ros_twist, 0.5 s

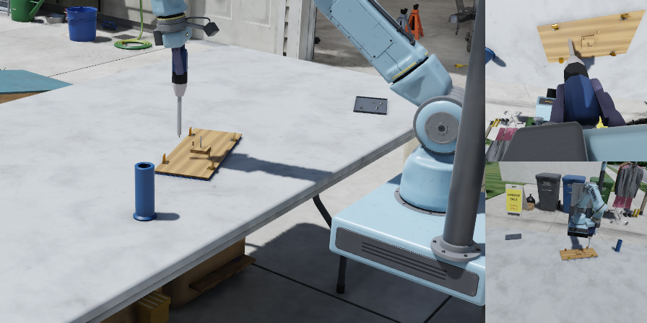R 637 140 232, -15 -8 -99, 47 -88 1, 33. Base. Camera -467 1405 680, 55 -75 -37, -80 -60 4

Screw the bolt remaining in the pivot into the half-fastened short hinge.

twist: {linear: {x: 0.011, y: 0.065, z: -0.043}, angular: {x: 0.00, y: 0.00, z: -0.19}}
gripper: {position: 0.000}
cmd_vel: {linear: {x: 0.000, y: 0.000}, angular: {z: 0.000}}
